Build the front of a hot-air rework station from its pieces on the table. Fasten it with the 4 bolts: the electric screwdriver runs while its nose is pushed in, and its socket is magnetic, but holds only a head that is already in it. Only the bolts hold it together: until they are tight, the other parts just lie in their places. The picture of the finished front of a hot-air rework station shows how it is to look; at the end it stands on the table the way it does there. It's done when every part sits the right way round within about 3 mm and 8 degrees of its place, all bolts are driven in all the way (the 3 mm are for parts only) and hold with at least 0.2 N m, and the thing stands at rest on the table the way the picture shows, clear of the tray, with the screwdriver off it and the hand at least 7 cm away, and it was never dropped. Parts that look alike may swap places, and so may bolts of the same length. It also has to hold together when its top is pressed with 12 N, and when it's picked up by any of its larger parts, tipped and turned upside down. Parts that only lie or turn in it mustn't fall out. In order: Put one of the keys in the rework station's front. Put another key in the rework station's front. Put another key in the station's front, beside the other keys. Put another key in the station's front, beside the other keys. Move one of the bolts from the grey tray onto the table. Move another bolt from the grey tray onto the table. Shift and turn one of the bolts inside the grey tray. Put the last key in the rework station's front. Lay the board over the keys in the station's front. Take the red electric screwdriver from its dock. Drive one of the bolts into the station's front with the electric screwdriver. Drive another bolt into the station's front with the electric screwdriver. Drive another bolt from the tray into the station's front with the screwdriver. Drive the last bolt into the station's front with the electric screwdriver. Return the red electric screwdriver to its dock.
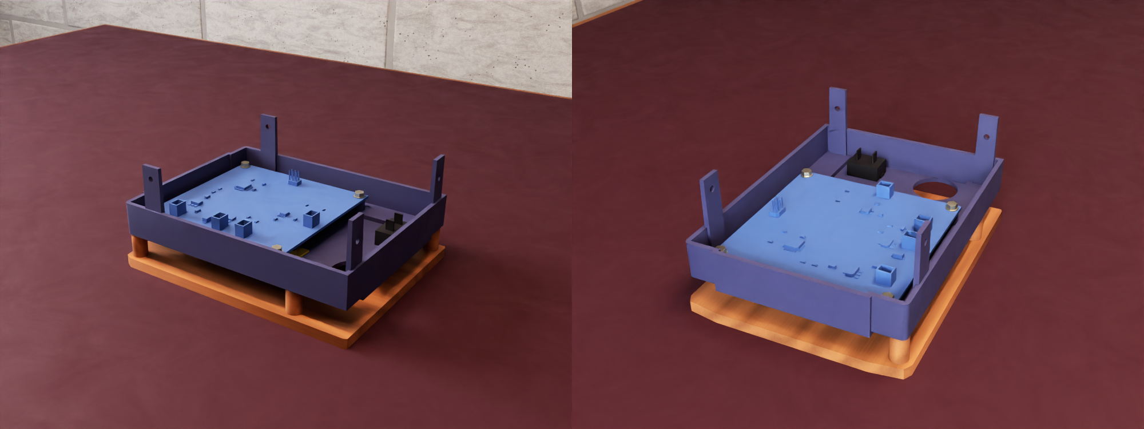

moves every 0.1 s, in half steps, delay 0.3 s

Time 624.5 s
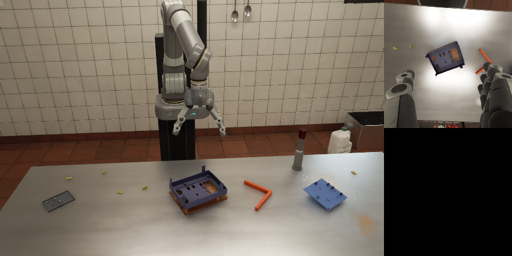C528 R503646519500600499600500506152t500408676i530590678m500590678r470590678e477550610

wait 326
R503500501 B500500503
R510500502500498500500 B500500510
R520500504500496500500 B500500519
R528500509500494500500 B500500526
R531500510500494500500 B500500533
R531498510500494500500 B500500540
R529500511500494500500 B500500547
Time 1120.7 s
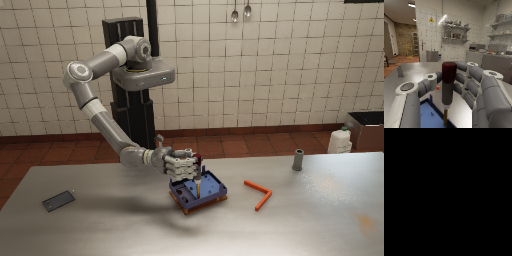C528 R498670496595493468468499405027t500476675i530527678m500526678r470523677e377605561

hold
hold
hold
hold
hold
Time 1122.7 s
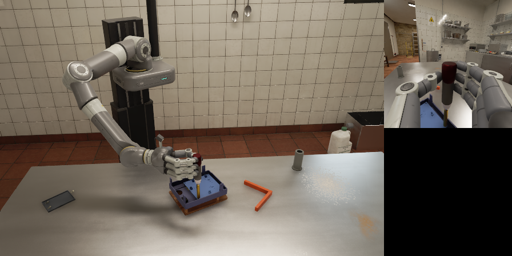C528 R498670496595493468468499405027t500476675i530527678m500526678r470523677e377605561

R500516500
hold
R498518501
hold
hold
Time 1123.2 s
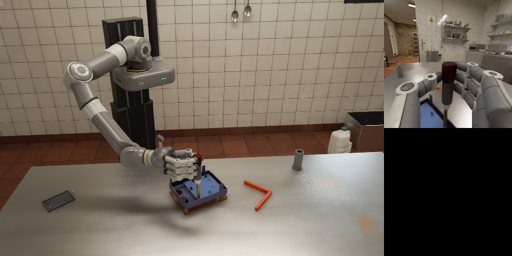C528 R498670496595493468468499405027t500476675i530527678m500526678r470523677e378606561

R501520502
hold
hold
R498520501
hold
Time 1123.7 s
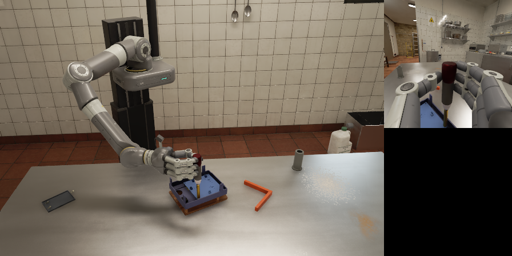C528 R498670496595493468468499405027t500476675i530527678m500526678r470523677e378606561

hold
hold
hold
hold
R500518500
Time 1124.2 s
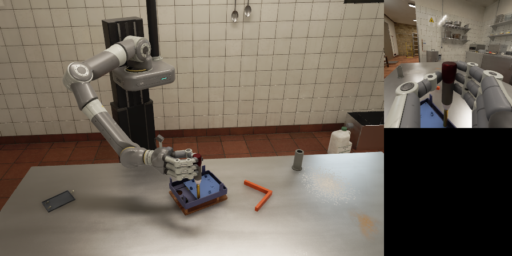C528 R498670496595493468468499405027t500476675i530527678m500526678r470523677e378606561

R500516500
R498512501
R498510501
R498510501
hold
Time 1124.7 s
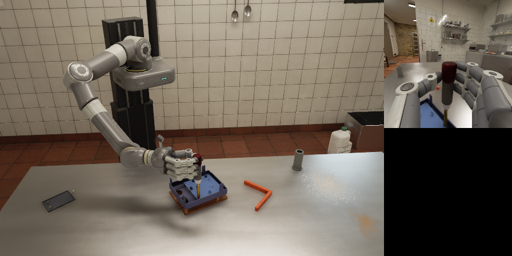C528 R498670496595493468468499405027t500476675i530527678m500526678r470523677e378605561

hold
hold
hold
hold
hold
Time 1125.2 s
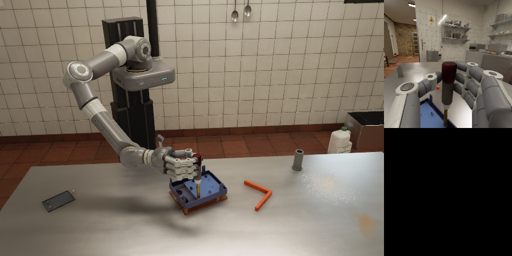C528 R498670496595493468468499405027t500476675i530527678m500526678r470523677e377605561

hold
hold
hold
hold
hold
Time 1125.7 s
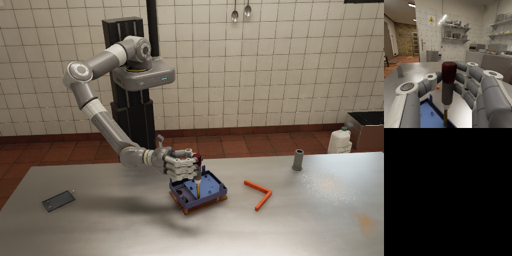C528 R498670496595493468468499405027t500476675i530527678m500526678r470523677e377605561

hold
hold
hold
hold
hold
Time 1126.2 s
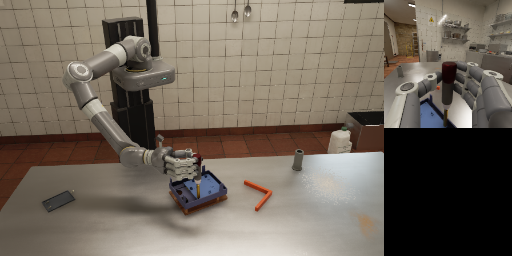C528 R498670496595493468468499405027t500476675i530527678m500526678r470523677e377605561

hold
hold
hold
hold
hold
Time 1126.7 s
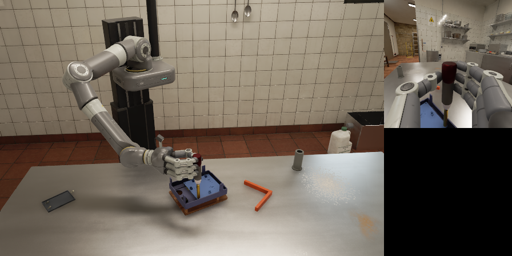C528 R498670496595493468468499405027t500476675i530527678m500526678r470523677e377605561

hold
R500514500
R500516500
R498518501
R498520501
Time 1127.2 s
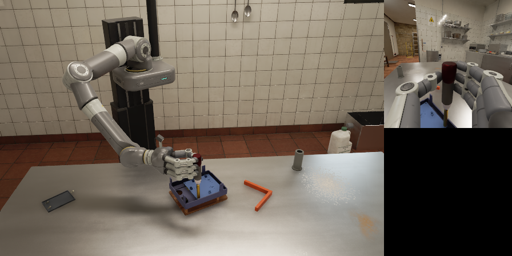C528 R498670496595493468468499405027t500476675i530527678m500526678r470523677e378605561

hold
hold
hold
R498522501
hold
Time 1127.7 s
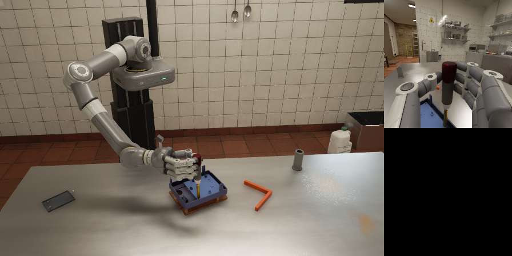C528 R498670496595493468468499405027t500476675i530527678m500526678r470523677e378606561

hold
hold
hold
hold
hold
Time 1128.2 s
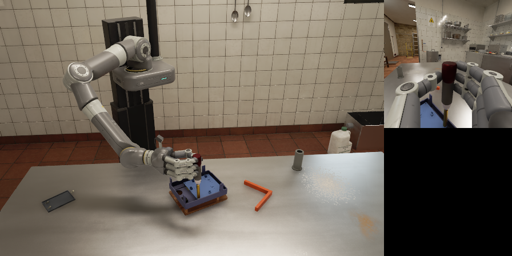C528 R498670496595493468468499405027t500476675i530527678m500526678r470523677e378606561

hold
hold
R500518500
R500516500
R501514502
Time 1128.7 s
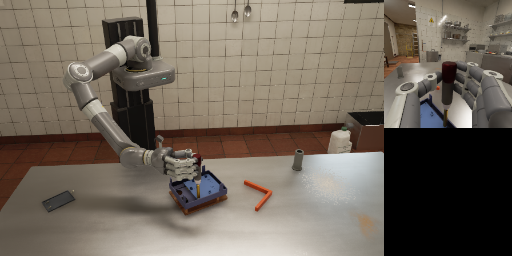C528 R498670496595493468468499405027t500476675i530527678m500526678r470523677e378606561

R499512503
R498512501
hold
hold
hold
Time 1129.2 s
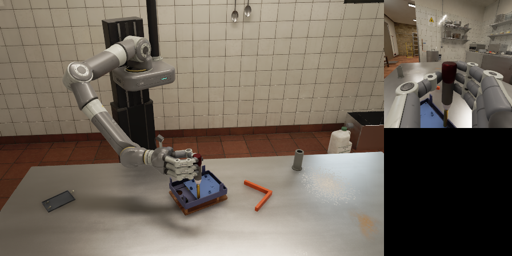C528 R498670496595493468468499405027t500476675i530527678m500526678r470523677e377605561

hold
hold
hold
hold
hold
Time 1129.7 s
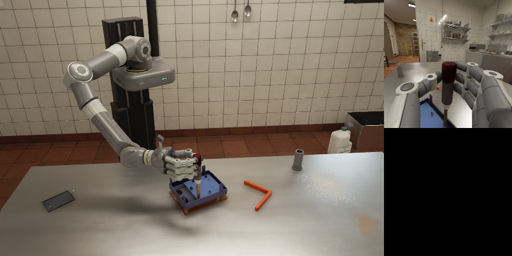C528 R498670496595493468468499405027t500476675i530527678m500526678r470523677e378605561

hold
hold
hold
hold
hold
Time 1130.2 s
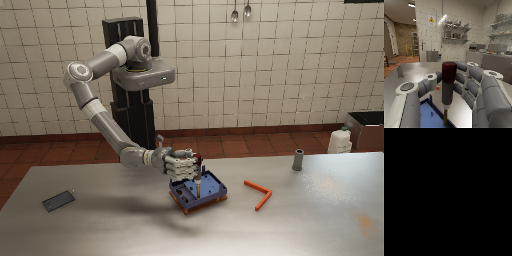C528 R498670496595493468468499405027t500476675i530527678m500526678r470523677e378605561

hold
hold
hold
hold
hold
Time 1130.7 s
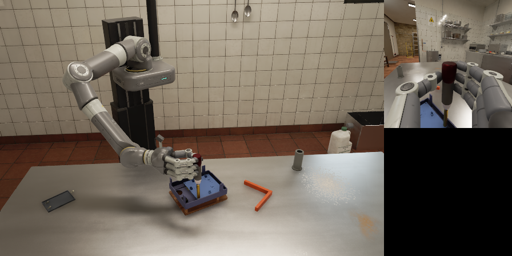C528 R498670496595493468468499405027t500476675i530527678m500526678r470523677e378605561

hold
hold
hold
hold
hold
